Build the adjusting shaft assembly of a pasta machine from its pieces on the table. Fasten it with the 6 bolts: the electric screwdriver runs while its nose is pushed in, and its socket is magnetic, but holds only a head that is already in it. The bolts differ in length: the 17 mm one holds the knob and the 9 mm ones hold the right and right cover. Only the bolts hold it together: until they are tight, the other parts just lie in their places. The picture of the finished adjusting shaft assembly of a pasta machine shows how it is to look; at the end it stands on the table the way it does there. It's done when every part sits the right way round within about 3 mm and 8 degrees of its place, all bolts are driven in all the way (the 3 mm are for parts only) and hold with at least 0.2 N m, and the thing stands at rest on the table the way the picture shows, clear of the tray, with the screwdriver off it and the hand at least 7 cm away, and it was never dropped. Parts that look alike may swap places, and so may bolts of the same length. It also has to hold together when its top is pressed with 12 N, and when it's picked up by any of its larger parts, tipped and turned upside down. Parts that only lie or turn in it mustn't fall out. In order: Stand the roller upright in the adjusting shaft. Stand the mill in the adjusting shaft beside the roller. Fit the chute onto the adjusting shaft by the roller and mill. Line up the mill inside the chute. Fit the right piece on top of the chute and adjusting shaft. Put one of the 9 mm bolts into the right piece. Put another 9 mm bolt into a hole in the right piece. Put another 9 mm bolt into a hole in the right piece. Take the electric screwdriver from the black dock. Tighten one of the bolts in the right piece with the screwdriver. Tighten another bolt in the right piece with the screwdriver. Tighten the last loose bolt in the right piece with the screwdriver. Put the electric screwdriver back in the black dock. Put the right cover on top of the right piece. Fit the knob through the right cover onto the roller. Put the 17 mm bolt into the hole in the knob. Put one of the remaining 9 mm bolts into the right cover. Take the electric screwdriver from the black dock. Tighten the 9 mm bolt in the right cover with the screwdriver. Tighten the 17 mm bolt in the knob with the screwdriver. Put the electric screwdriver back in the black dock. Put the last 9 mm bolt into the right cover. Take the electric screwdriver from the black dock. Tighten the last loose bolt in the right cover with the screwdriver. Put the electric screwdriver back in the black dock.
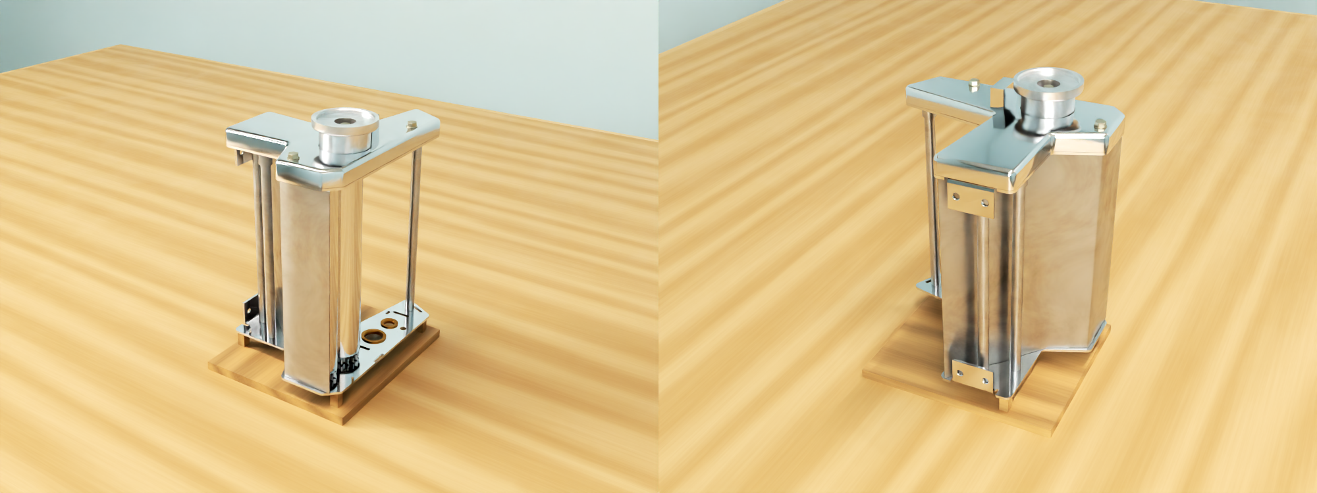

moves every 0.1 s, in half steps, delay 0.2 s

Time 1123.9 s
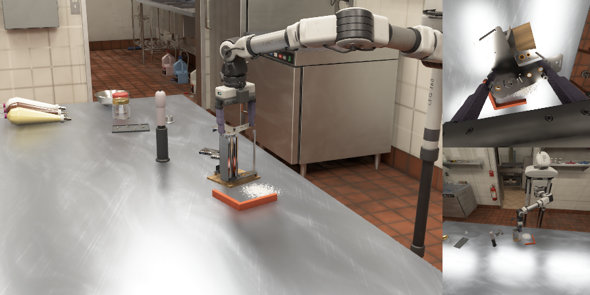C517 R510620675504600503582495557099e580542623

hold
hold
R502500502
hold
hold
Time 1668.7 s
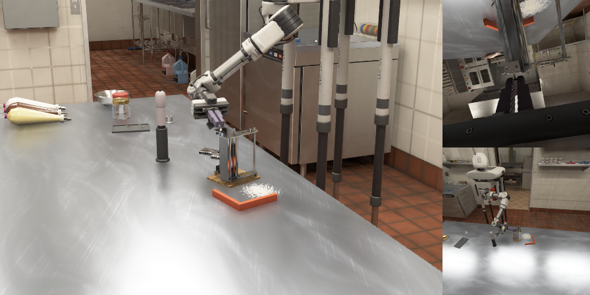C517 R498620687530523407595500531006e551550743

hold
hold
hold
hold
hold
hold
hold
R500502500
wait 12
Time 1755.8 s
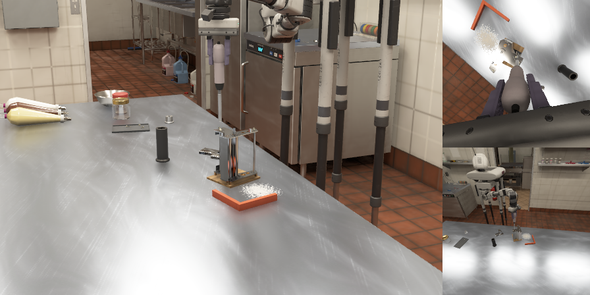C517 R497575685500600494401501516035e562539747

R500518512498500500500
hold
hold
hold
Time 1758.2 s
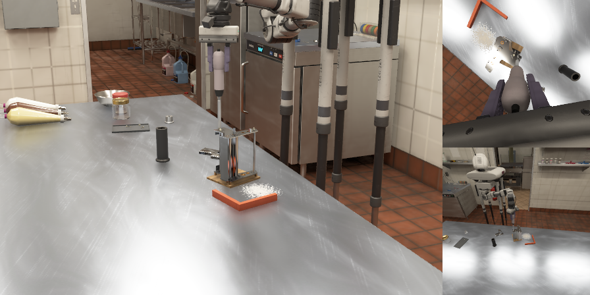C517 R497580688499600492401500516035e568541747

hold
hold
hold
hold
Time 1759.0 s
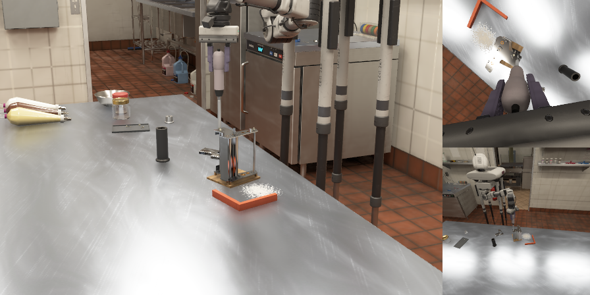C517 R497580688499600492401500516035e568541747

R502500502
hold
R500500502
R498500500
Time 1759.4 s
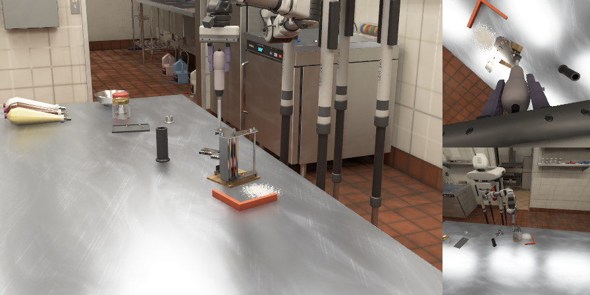C517 R497580688498600492401500516035e568542747

hold
R498500498
R500500498
hold
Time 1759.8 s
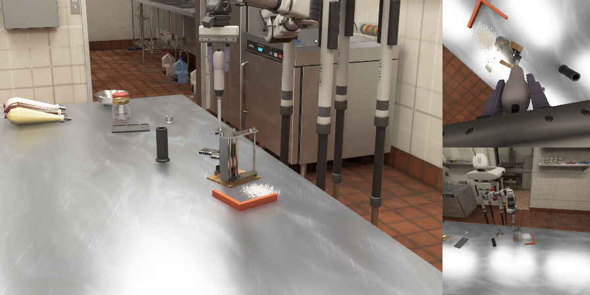C517 R497580688499600492401500516035e568541747

R502500500
hold
hold
hold
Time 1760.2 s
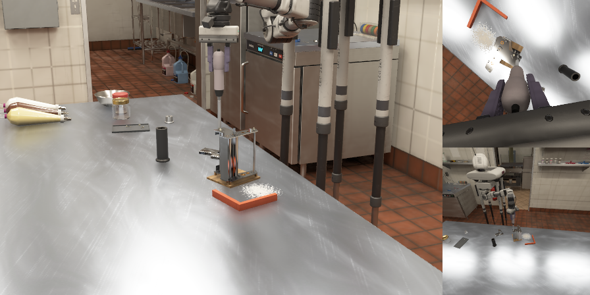C517 R497580688499600492401500516035e568541747

hold
hold
hold
hold
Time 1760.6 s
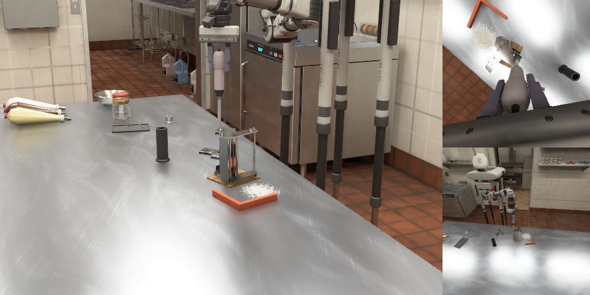C517 R497580688499600492401500516035e568542747

hold
hold
hold
hold
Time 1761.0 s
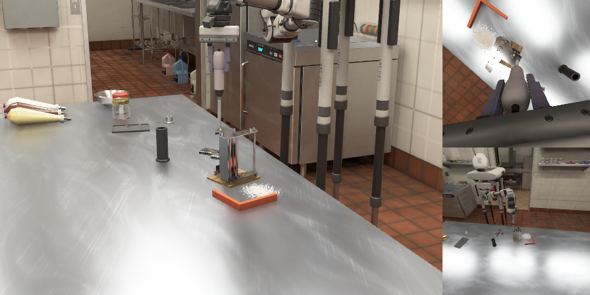C517 R497580688499600492401500516035e568542747

hold
hold
hold
hold
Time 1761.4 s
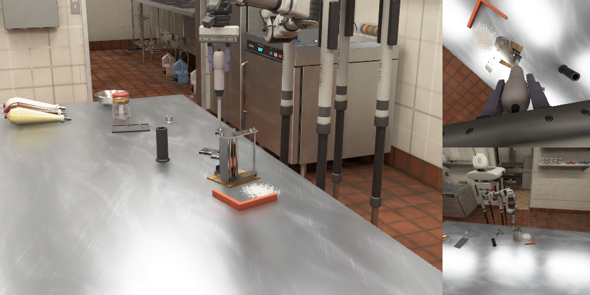C517 R497580688499600492401500516035e568542747

hold
hold
hold
hold
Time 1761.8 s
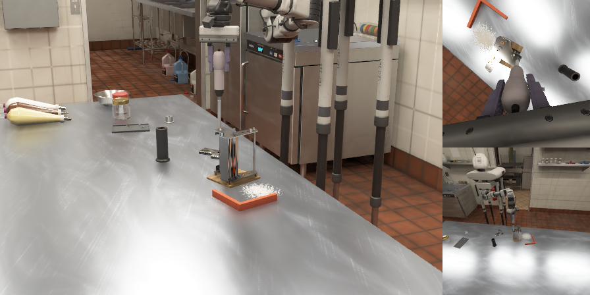C517 R497580688499600492401500516035e568542747

hold
hold
hold
hold
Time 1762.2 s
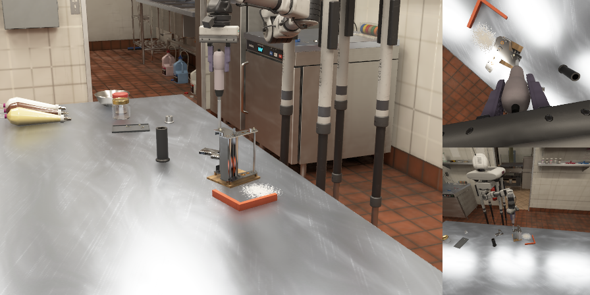C517 R497580688499600492401500516035e568542747

hold
hold
hold
hold
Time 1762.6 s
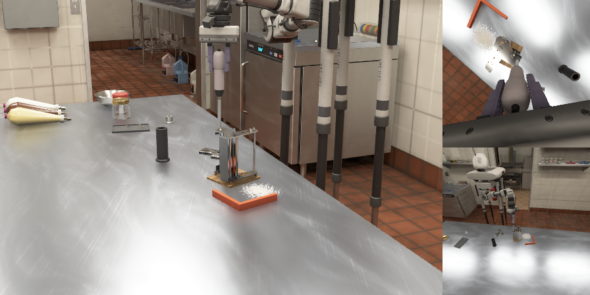C517 R497580688499600492401500516035e568542747

hold
hold
hold
hold
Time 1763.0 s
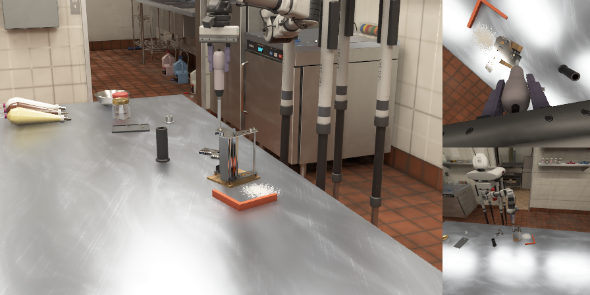C517 R497580688499600492401500516035e568542747

hold
hold
hold
hold
hold
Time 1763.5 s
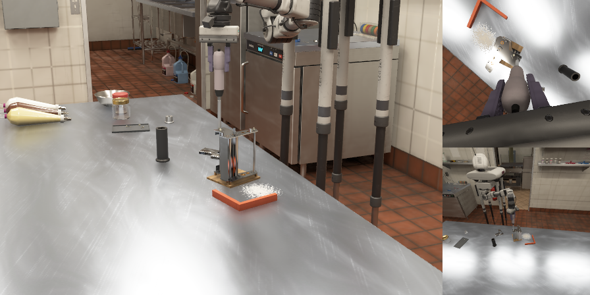C517 R497580688499600492401500516035e568542747

hold
hold
hold
hold
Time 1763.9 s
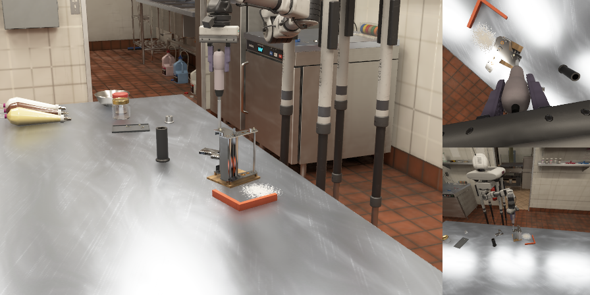C517 R497580688499600492401500516035e568542747

hold
hold
hold
hold
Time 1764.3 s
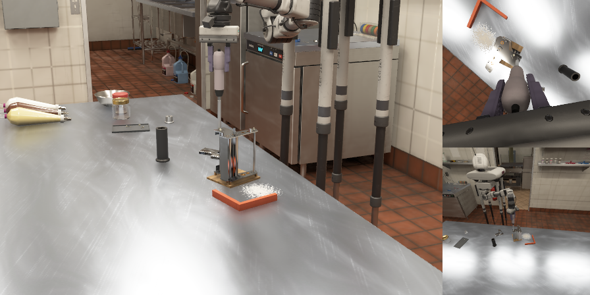C517 R497580688499600492401500516035e568542747

hold
hold
hold
hold
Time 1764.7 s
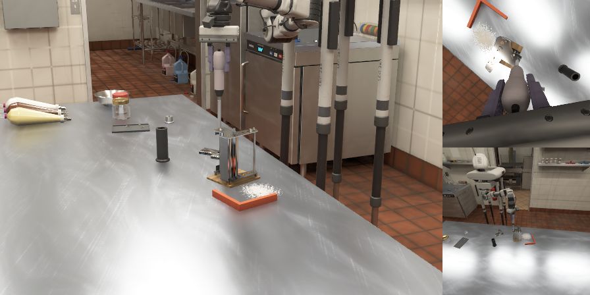C517 R497580688499600492401500516035e568542747

hold
hold
hold
hold
hold
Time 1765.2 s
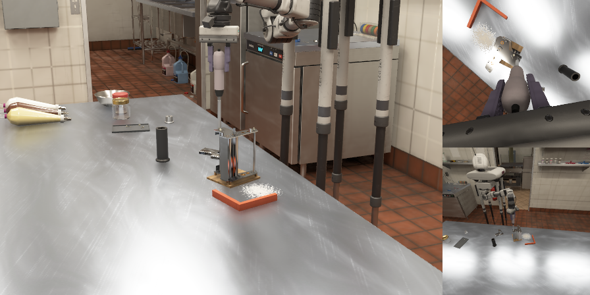C517 R497580688499600492401500516035e568542747

hold
hold
hold
hold
hold
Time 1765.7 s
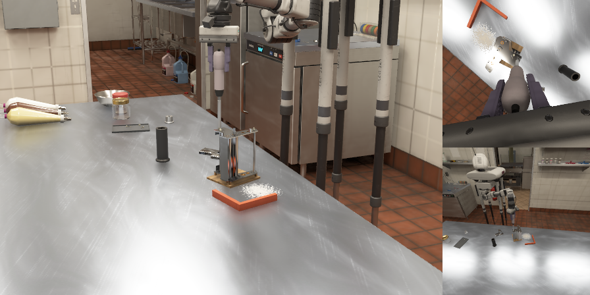C517 R497580688499600492401500516035e568542747

R500502500
R500506500
R500508500
hold
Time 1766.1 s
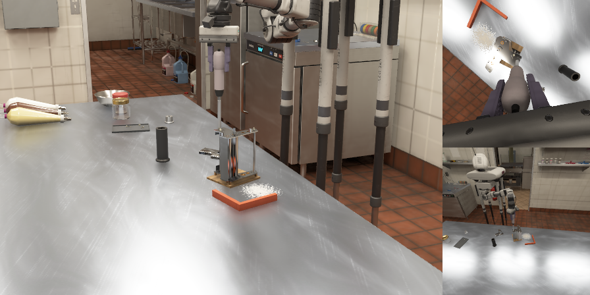C517 R497580688499600492401500516035e568542747

R500508500
hold
R502508500
R500508500
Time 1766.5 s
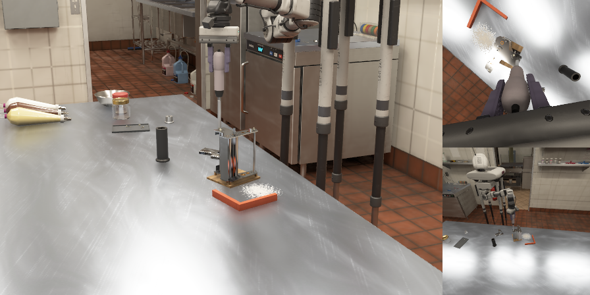C517 R497580688499600491401500516035e568542747

hold
R498508500
R498510500
R498510498
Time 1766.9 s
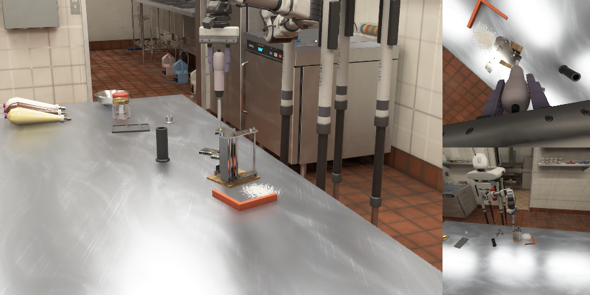C517 R497581688499600491401500516035e568542747

R500508498
hold
R502510498
hold
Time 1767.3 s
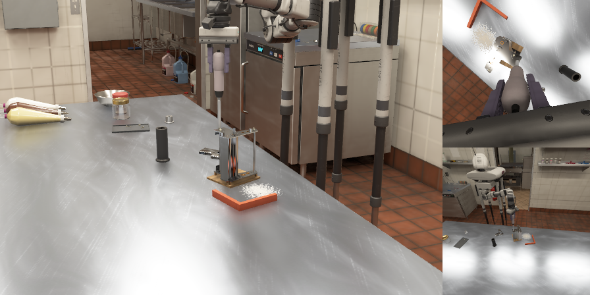C517 R497581688499600491401500516035e568542747

R502508500
R500508502
R500510500
R498510500
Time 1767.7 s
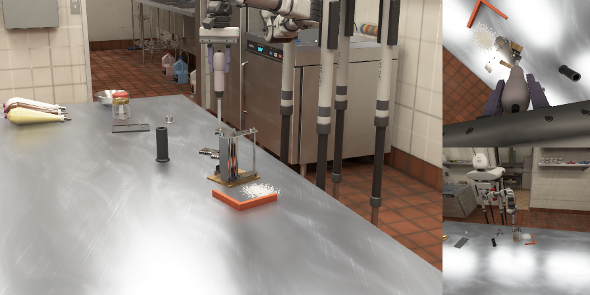C517 R497581688498600491401500516035e569542747

hold
R498510498
hold
R500510496
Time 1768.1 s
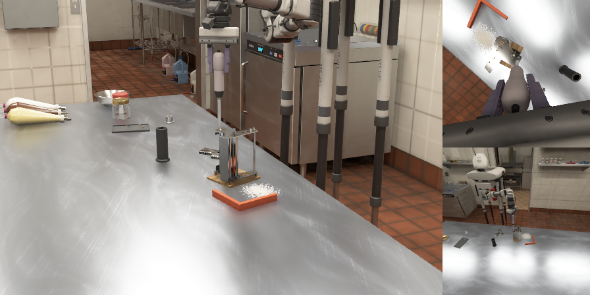C517 R497581689499600491401500516035e568542747

R500510498
hold
R500510500
hold
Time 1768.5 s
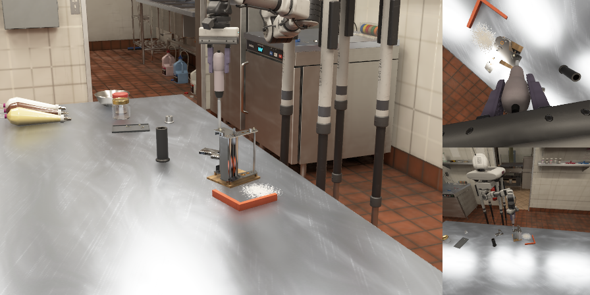C517 R497581688499600492401500516035e568542747

hold
hold
hold
hold
